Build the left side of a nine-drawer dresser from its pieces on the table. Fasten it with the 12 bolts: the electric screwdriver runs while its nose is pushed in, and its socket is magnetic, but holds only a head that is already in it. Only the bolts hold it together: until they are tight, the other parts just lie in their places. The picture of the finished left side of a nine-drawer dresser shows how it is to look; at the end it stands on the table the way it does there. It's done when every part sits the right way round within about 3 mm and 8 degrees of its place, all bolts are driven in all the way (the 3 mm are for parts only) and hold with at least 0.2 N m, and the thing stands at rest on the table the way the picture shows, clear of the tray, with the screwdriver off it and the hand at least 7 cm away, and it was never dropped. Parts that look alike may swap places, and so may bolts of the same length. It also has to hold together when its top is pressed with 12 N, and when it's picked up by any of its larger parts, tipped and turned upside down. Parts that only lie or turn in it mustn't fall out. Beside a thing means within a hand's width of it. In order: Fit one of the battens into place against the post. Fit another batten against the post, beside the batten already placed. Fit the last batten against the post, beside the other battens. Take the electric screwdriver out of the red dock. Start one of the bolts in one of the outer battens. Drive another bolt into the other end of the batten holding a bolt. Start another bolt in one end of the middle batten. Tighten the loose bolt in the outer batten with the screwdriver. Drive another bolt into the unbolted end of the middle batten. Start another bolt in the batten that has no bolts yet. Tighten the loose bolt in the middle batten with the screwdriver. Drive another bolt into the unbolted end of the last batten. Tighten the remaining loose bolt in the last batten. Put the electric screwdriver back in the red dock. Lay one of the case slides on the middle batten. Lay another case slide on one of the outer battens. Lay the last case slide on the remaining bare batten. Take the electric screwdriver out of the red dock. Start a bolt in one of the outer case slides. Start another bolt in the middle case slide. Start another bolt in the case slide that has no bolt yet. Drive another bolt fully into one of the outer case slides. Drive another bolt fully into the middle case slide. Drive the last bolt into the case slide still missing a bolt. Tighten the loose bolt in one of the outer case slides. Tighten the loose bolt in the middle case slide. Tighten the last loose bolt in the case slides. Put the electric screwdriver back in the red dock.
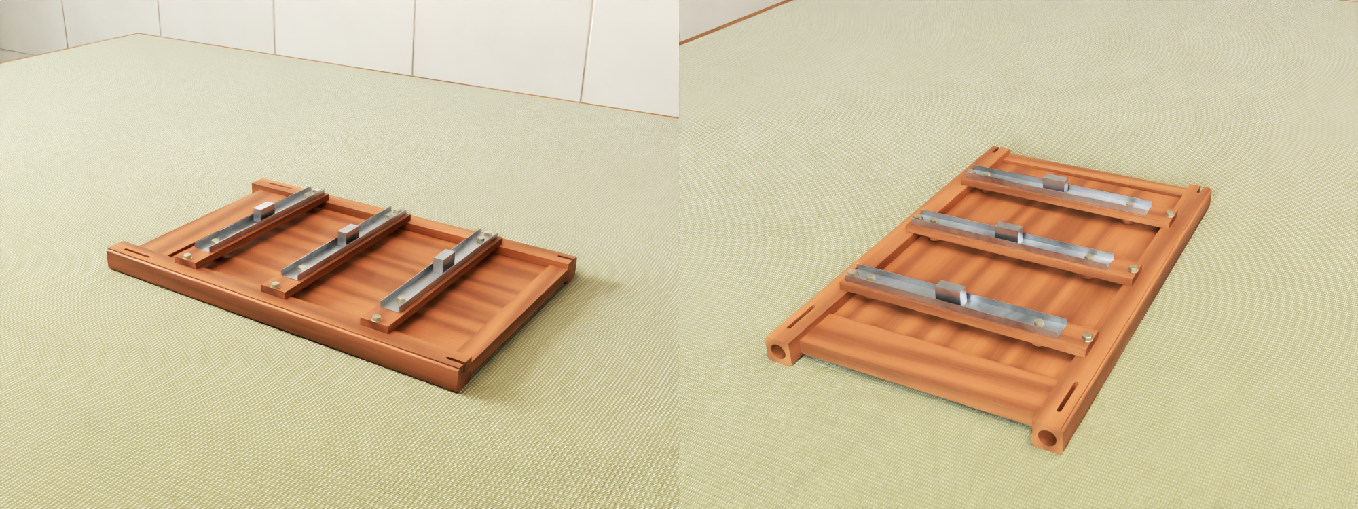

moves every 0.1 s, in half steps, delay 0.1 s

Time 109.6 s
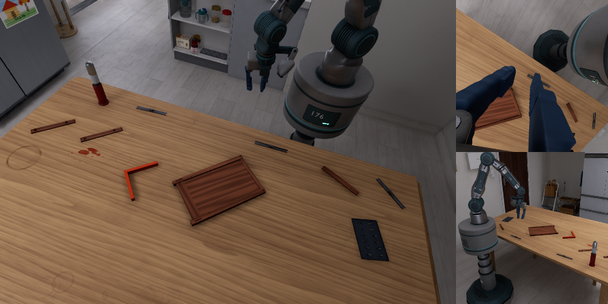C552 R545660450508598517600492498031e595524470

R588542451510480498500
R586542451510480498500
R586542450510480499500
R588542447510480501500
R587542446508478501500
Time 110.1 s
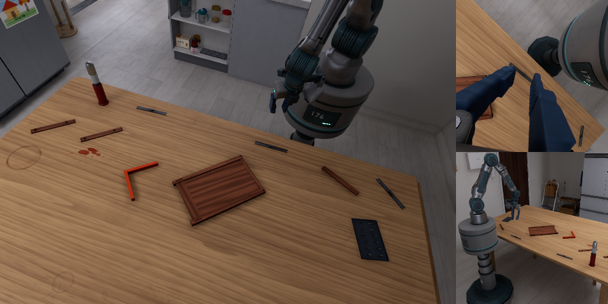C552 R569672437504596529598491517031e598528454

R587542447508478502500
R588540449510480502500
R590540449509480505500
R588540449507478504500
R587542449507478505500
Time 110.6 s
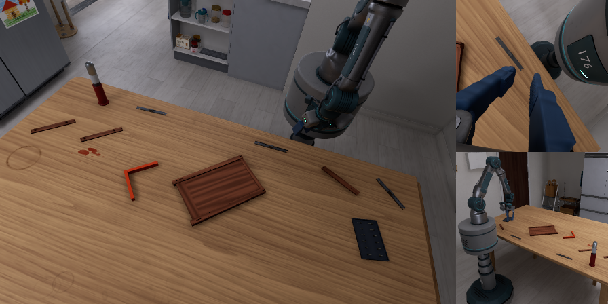C552 R592683423493592539593492535031e609536432

R587542450507478505500
R586540450506478505500
R584542449506478506500
R582544448505478508500
R582544448505478508500
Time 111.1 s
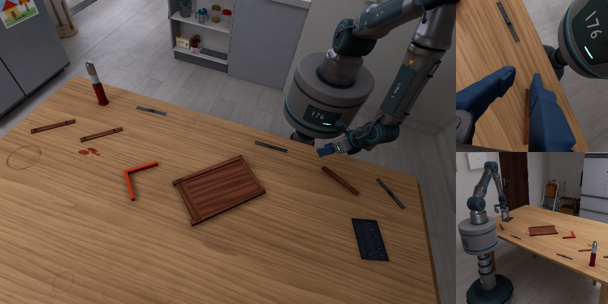C552 R615695409478588543584495554031e630549414

R577544451503478507500
R564548461502482507500
R546552471502488504500
R525556482500492500500
R510552493499496499500
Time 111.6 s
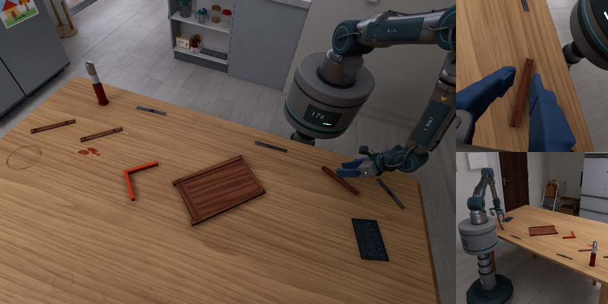C552 R634708397464584541573498568031e650565404

R503538500
R501522501
R500508503
hold
hold
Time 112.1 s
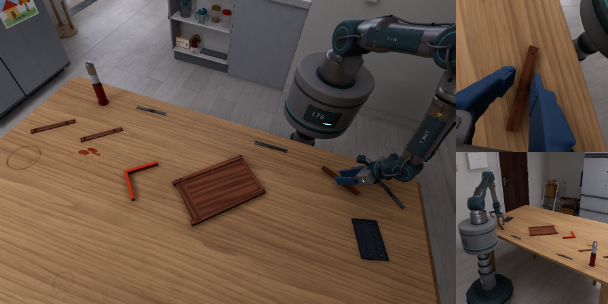C552 R635717396463584540572498570031e652573400

hold
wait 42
R501500501
R506502503501500501500
R504506504
R501508504
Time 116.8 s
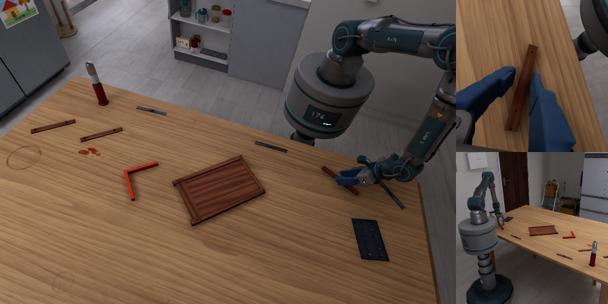C552 R636718396463583541572498570031e653574400

R499508504
R499508501499502501496
R499508501
R497506500
hold
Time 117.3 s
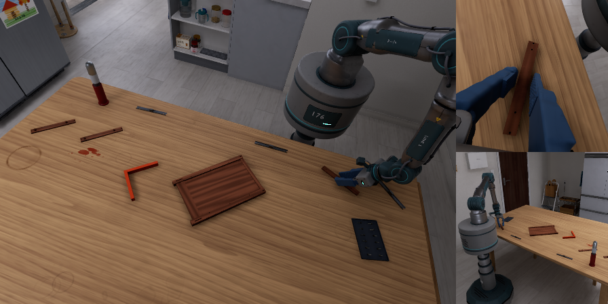C552 R636721397462583541572499569027e653576399

R499500501
R499500501
R499498501499500499491
hold
hold
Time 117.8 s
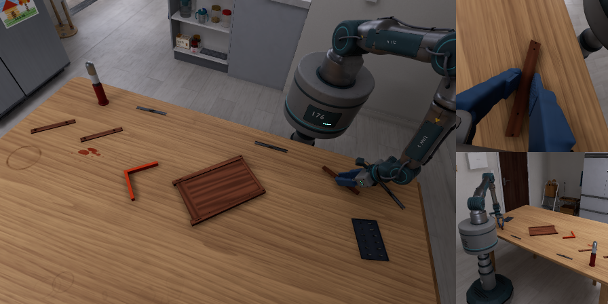C552 R636721396463584540572499569021e653577399

hold
R500498503500500500497
hold
R499498501
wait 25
R499496501
R497494503
R497486503
R496478502
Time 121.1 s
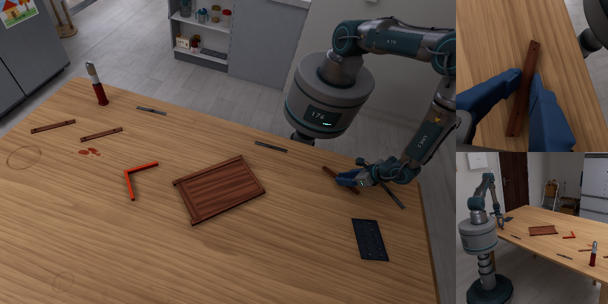C552 R636721396463584541572499569021e653576399

R496464502
R493450502
R479446502501500499500
R456450502504502498500
R432464498504504499500
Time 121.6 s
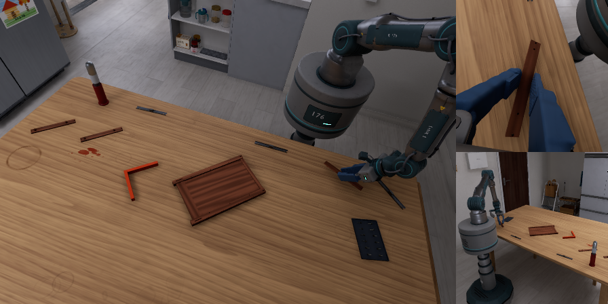C552 R634711396463584541572498569021e650568402

R412480497503506497500
R399492496503506497500
R394498495503508497500
R392500495504508498500
R395498497504506498500
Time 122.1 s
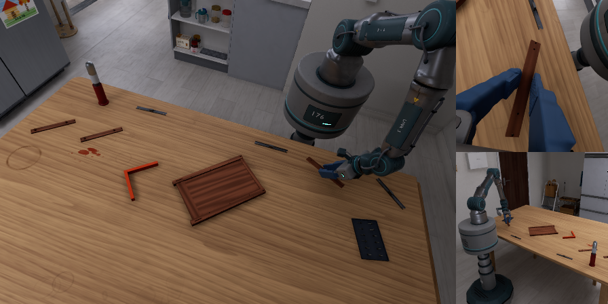C552 R610706395469584545576493565021e630564402

R396496497501506498500
R393496498501506498500
R392498498504506498500
R394500497504508498500
R394502498501508498500
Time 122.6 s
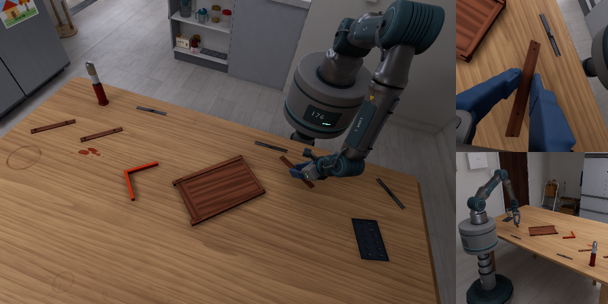C552 R581706394475583550580489559021e608568403

R392502499501506498500
R393500499504506498500
R395498498504508498500
R394496497501508498500
R397496498501508498500
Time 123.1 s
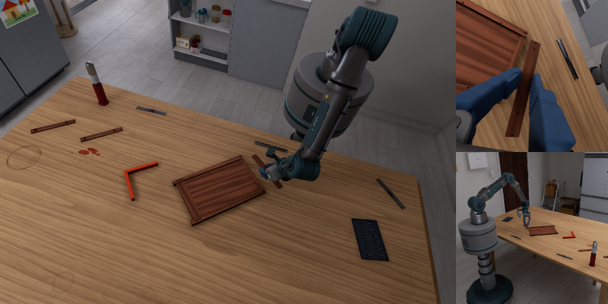C552 R552707393482582554584484552021e588575406

R409504498503506499500
R425514497503506499500
R451526497
R471534498500502500500
R490532497
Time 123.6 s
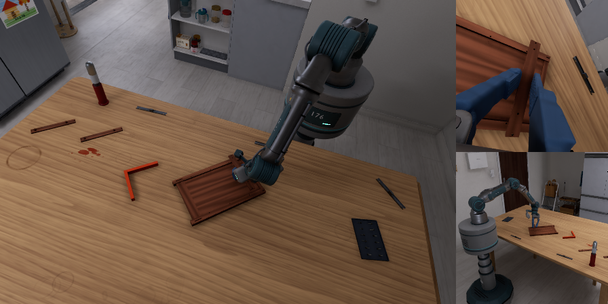C552 R530710392489582557587480546021e575587409

R498524499
R501512498
hold
hold
hold
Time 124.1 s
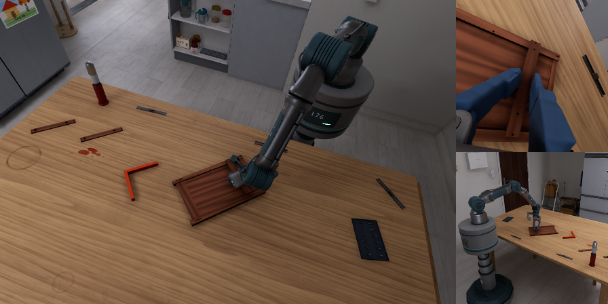C552 R528716391489582557587480545021e573593408

hold
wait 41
R506498501
R510500499501500503500
R511504497
R507506499
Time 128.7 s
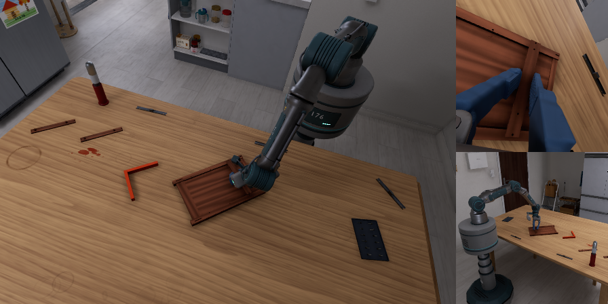C552 R529716391488581557587481546021e574593408

R504506500
R504504502
hold
hold
R502498501
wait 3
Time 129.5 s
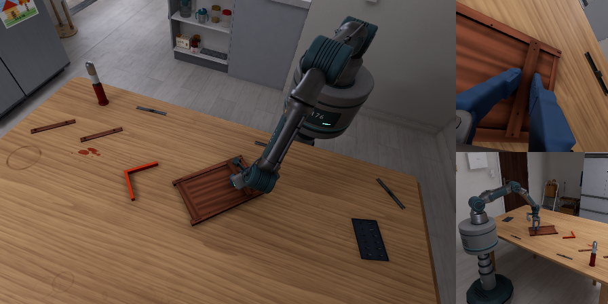C552 R530718391488581557587481546021e574595407

R504496502500500500506
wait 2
R502498501
hold
R502496501
R504494502
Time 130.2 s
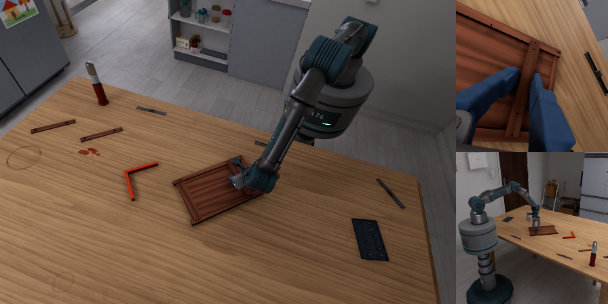C552 R530718391488581557587481546027e574595407

R503484504
R503472504
R504474502
R504488502
hold
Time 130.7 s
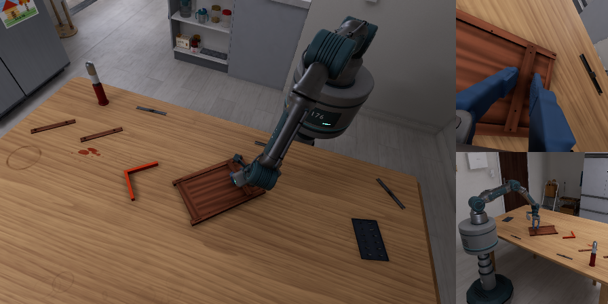C552 R530714391488581557587481546027e574591408

hold
hold
hold
hold
hold
hold
hold
hold
hold
R502496501
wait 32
R502490501
R502482501499502502500
R496466503497506501500
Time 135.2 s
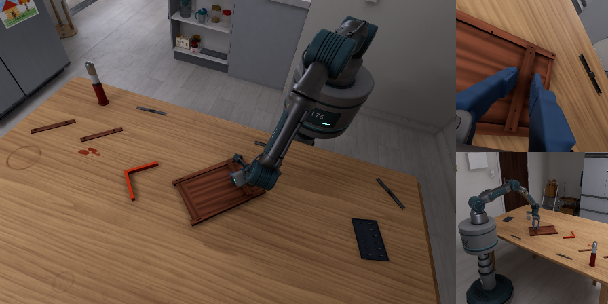C552 R530713391488581557587481545027e574591408

R489450503495512502503
R477436501491522504500
R465430503488532507500
R455430504485540509500
R446432502482546509500
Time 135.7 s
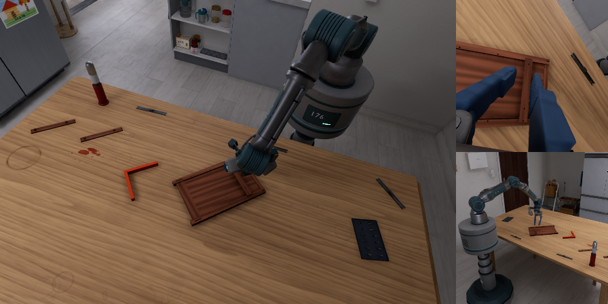C552 R523699391495585552595488529030e572581413

R444434502481550508500
R445434501480550509500
R446432502481548509500
R442430502480548507500
R440432505480548504500
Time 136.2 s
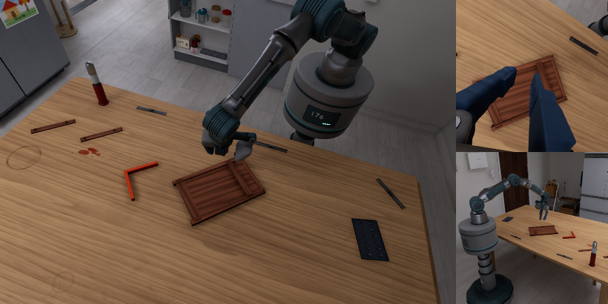C552 R508681391508593535599497484030e564574425

R438434507480550504500
R439430506478550505500
R439428504478548505500
R438426504477548504500
R437428504477548501500
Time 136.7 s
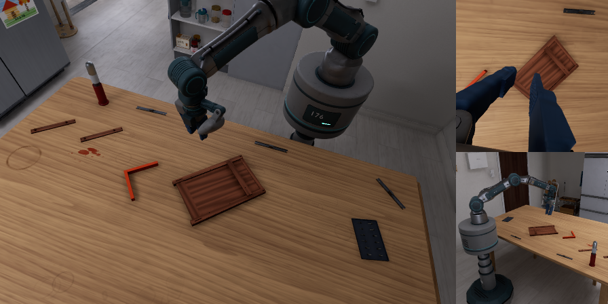C552 R490663392516598510581493442030e556571437

R433426504477546501500
R435426503477544500500
R441432504477540500500
R449440505478534500500
R466456504484524500500
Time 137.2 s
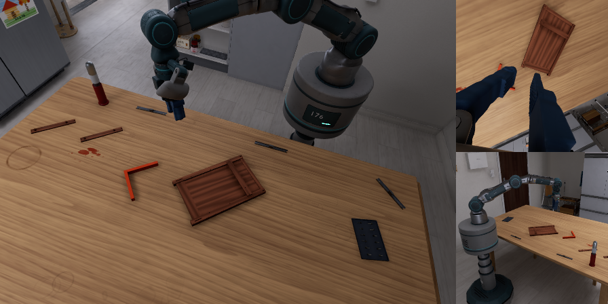C552 R472644393515597483552478417030e549573446

R481472503491516500500
R493486502496508500500
hold
R504496501
hold
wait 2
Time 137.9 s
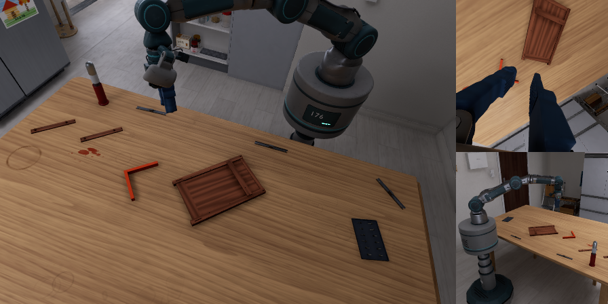C552 R467639393512596476543473414030e546575450

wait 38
B500497500
B500492500
B500485500
B500478500
B499471500
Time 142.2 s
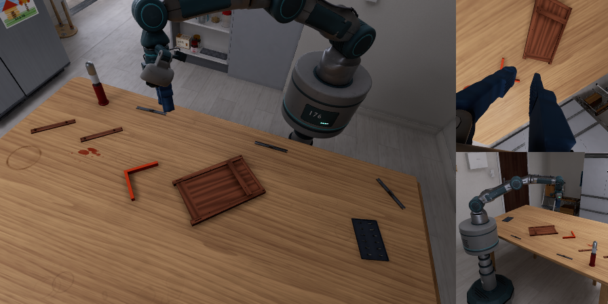C552 R465639394512596476543473414030e543575451

B499465500
B499459500
B499453500
B499448500
B500444500
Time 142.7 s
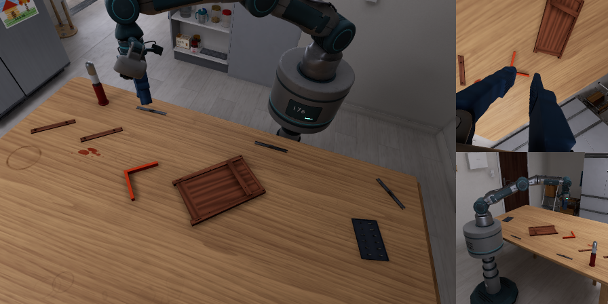C552 R445639401512596476543473414030e524575457

B499440500
B499437500
B499434500
B499432499
B499431499
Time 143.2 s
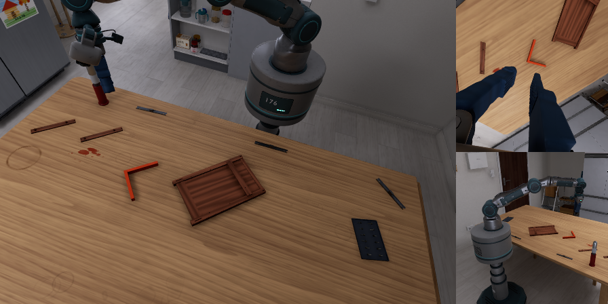C552 R414639411512596476543473414030e493575468

B499430500
B499430500
B499431500
B499433500
B499435500
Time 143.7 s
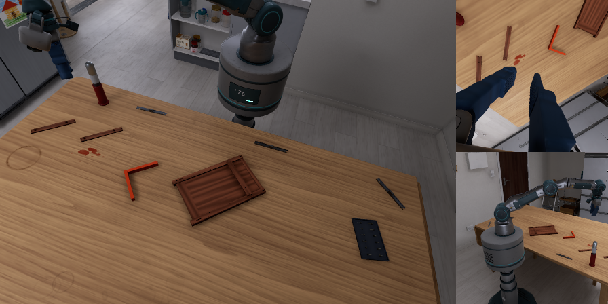C552 R378639424512596476543473414030e457575480

B499438500
B499442500
B499446500
B499451500
B499456500
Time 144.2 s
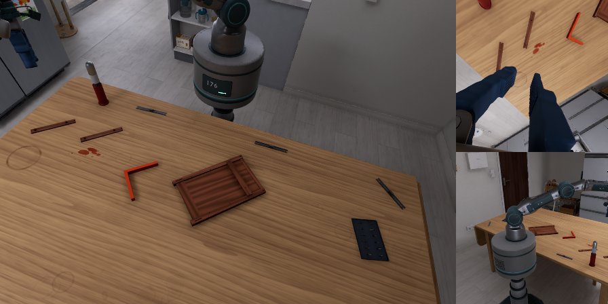C552 R347639434512596476543473414030e427575491

B500462500
B500468500
B499474500
B499481500
B500488500
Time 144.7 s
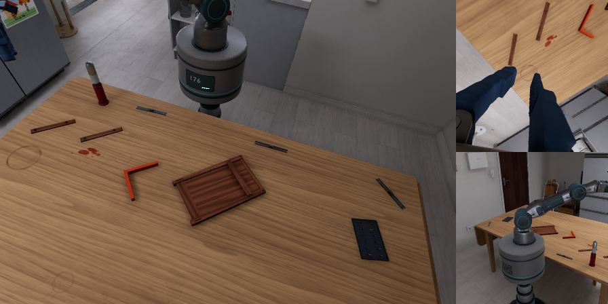C552 R329639441513596476543473414030e408575497

hold
hold
hold
hold
hold
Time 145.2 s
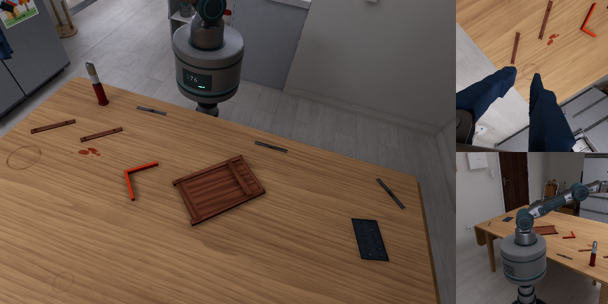C552 R326639441512596476543473414030e405575498

hold
hold
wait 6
R506500502
R506508502e495524496
R504518501e494536498
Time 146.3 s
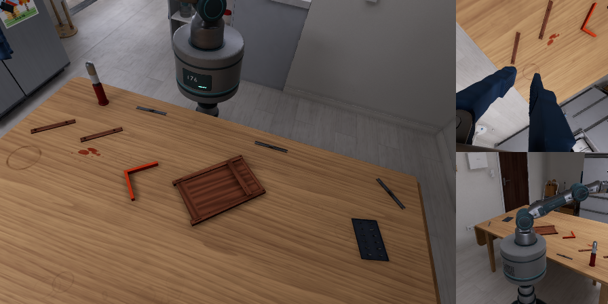C552 R326639442512596476543473414030e405575498

R503530503e494546498
R503534503e494552498
R505544504e494560498
R504550501e495568496
R504558501e497574497
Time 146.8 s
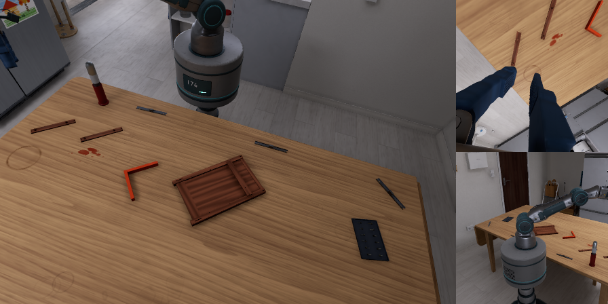C552 R326649442513596476543473414030e405584498

R506562502e497580497
R506568502e498588499
R506570502e502596501
R506572502e504600501
R507570504e508604503
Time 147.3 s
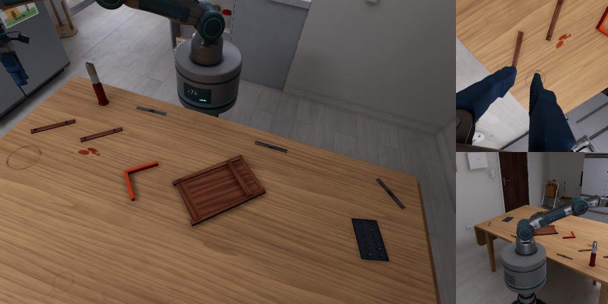C552 R326667441514596476543473414030e403600497

R507570504e511608506
R507566504e513610506
R509562503e516610508
R511558504e518608508
R511552506e520606509
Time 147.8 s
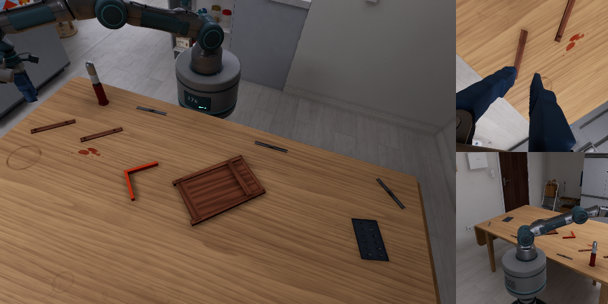C552 R325686441516596477543473414030e402618497

R509544505e522600510
R509536505e522592510
R511528504e524582510
R511518504e522572510
R509508505e520562509
